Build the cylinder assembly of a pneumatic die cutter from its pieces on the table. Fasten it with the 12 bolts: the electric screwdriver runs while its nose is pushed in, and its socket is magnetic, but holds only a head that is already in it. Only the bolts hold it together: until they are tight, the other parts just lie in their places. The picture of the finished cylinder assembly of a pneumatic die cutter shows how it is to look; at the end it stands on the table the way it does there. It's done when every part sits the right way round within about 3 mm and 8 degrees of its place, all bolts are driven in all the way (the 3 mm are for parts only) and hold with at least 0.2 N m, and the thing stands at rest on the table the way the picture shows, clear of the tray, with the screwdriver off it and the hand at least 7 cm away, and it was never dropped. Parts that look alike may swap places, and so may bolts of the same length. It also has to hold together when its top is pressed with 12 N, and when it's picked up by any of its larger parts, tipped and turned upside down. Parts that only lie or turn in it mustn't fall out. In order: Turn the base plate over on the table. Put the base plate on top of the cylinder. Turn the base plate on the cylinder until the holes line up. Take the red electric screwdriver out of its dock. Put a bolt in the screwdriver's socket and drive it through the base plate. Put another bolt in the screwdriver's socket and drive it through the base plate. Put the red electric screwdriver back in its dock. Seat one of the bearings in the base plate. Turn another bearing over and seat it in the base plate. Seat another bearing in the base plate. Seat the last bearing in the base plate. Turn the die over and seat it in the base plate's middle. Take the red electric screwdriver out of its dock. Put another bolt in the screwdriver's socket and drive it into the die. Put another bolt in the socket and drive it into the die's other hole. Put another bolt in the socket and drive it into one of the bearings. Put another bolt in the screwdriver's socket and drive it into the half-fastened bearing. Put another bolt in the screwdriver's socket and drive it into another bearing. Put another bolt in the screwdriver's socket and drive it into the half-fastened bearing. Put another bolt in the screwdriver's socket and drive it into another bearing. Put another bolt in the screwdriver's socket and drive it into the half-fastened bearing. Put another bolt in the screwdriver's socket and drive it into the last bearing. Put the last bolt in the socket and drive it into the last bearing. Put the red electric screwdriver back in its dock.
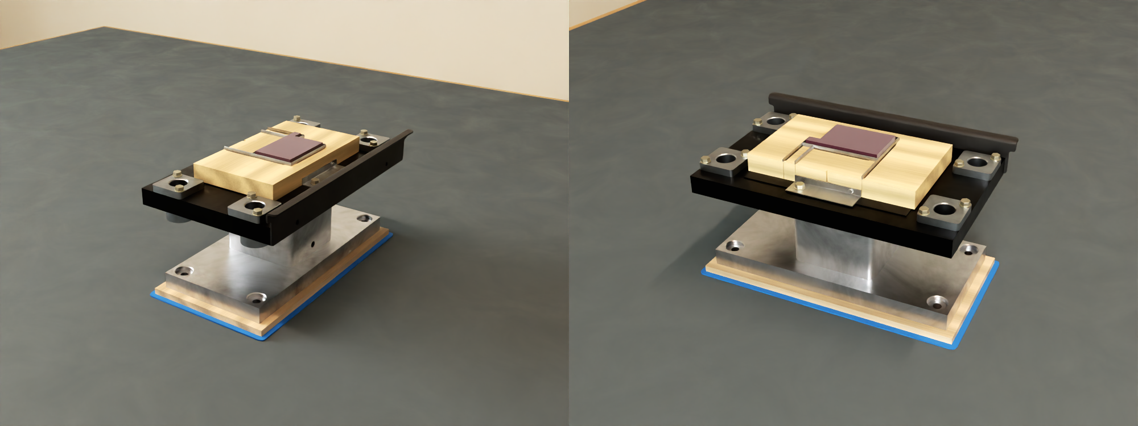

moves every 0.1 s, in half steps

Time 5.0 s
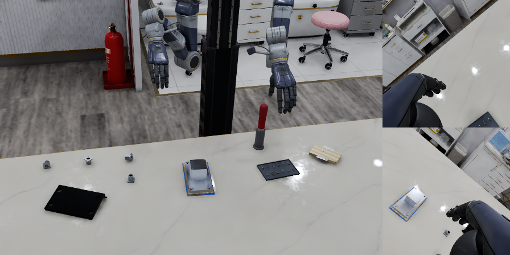C535 R476704634500600500521500402096t515488623i521606624m504606625r487607622l472604602e500712693 L582706596500600500479500598096t515512623i521394624m504394625r487393622l472396602e596702680

R500498503 L500498503
hold
hold
hold
R503500503
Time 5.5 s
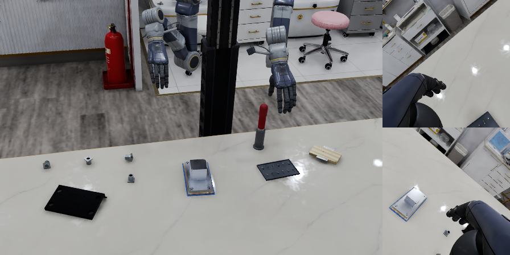C535 R476704634500600500521500402096t515488623i521606624m504606625r487607622l472604602e500712693 L582706596500600500479499598096t515512623i521394624m504394625r487393622l472396602e596702680

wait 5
L503500503
hold
hold
hold
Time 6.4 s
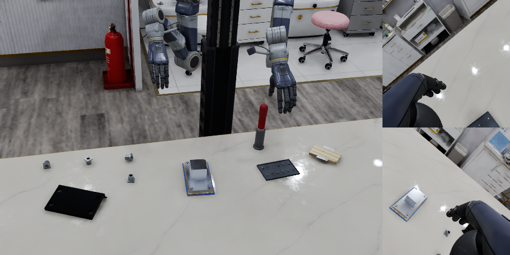C535 R476704634500600500521500402096t515488623i521606624m504606625r487607622l472604602e500712693 L582706596500600500479500598096t515512623i521394624m504394625r487393622l472396602e596702680

hold
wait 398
B502497500
B506489500
B512478500
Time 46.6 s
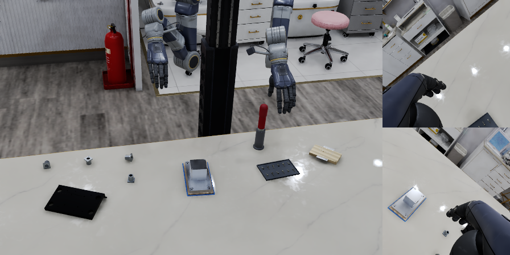C535 R475704632500600500521500402096t515488623i521606624m504606625r487607622l472604602e499712692 L581706594499600500479500598096t515512623i521394624m504394625r487393622l472396602e595702679

L493500496 B518467500
R489504494 B523458500
B526451500
B529446500
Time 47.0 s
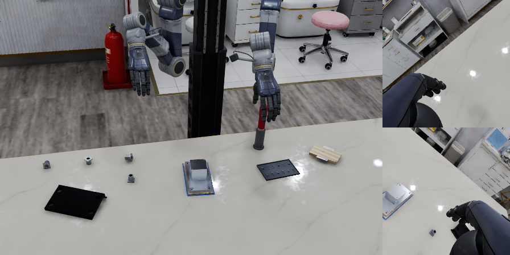C535 R457704617500600500521500402096t515488623i521606624m504606625r487607622l472604602e483712679 L563706579500600500479500598096t515512623i521394624m504394625r487393622l472396602e579702666

B530444500
B530445500
B529448500
B526452500
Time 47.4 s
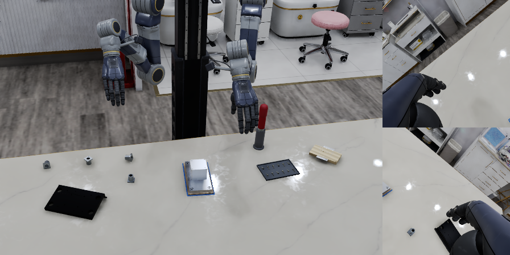C535 R436704599501600500521500402096t515488623i521606624m504606625r487607622l472604602e463712661 L542706561500600501479499598096t515512623i521394624m504394625r487393622l472396602e559702648

B522459500
B518467499
B512477499
B506488500
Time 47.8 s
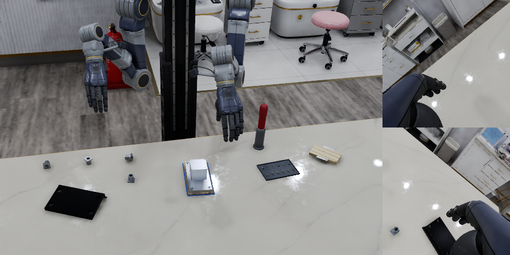C535 R425705590501600500521500402096t515488623i521606624m504606625r487607622l472604602e450712650 L530706552500600501479499598096t515512623i521394624m504394625r487393622l472396602e546702637

B503495496
B507493484
B513485468
B519476453
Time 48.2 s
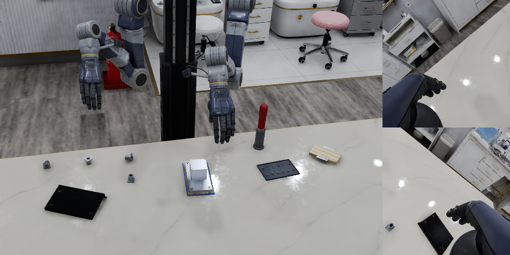C535 R417703592500600500514500401096t515488623i521606624m504606625r487607622l472604602e445712649 L520706547499600500486500599096t515512623i521394624m504394625r487393622l472396602e540702631

B523469441
B527465434
B528464431
B527464432
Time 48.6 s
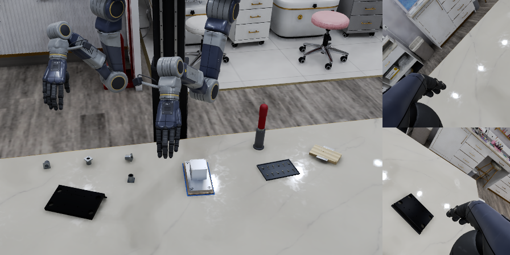C535 R385705594501600500494500400096t515488623i521606624m504606625r487607622l472604602e427712645 L477706529500600501506499600096t515512623i521394624m504394625r487393622l472396602e517702610

B524467437
B520472445
B516479458
B511487473
